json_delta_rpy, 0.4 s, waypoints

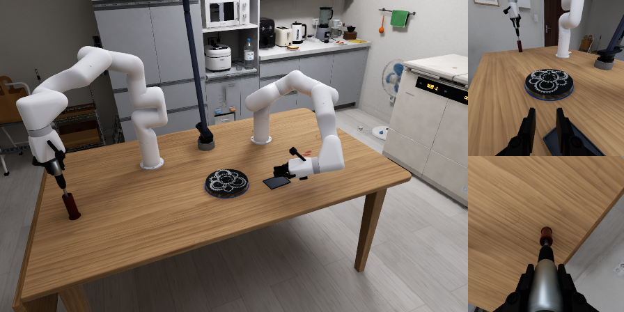R 350 -710 258, -1 2 -100, 53 -85 -2, 34. L 536 188 103, -48 -83 -26, -87 50 0, 30. Camera 1560 -420 902, -80 30 -52, 37 93 -3

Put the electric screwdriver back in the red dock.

{"right": {"position": {"x": -0.6, "y": 1.1, "z": -43.8}, "rotation": {"roll": -0.2, "pitch": -0.2, "yaw": 0.0}, "grip": 0.25}}
